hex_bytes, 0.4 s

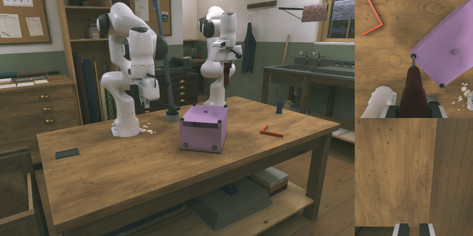R -135 262 976, 0 100 0, 51 0 -86, 13. L 275 187 1464, 0 100 0, -86 0 -52, 36. Camera 592, -1 32 95, 100 3 0

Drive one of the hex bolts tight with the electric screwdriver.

801800800800800800D728007FF842800800800AAA
